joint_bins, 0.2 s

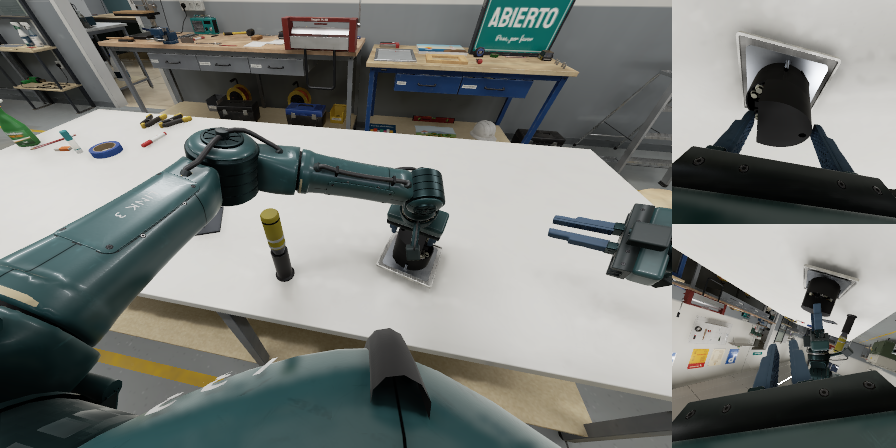R joints 43 87 -58 100 -16 41 54, 480 -328 217, 54 78 -31, -78 32 -54, 16. L joints 87 1 -102 77 66 -66 -113, 529 -96 99, 40 -13 -91, 31 95 0, 78. Torso joints 360. Base. Camera 109 15 530, 69 13 -71, 18 -98 0

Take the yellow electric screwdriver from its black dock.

128 128 128 128 128 128 128 36 129 128 128 129 128 127 129 181 128 128 128 128
